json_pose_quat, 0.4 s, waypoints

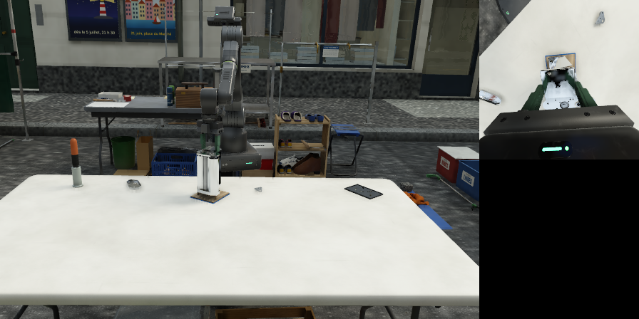R 439 -200 974, 3 2 -100, 72 70 4, 62. Base. Camera 2240 -551 1518, -92 25 -31, 25 97 2
{"arm": {"position": [0.439, -0.200, 0.974], "rotation": [0.011, 0.388, 0.921, 0.015], "gripper": 0.062}, "base": [0.000, 0.000, 0.000]}

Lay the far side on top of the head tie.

{"arm": {"position": [0.440, -0.201, 0.972], "rotation": [0.014, 0.387, 0.922, 0.016], "gripper": 0.052}}
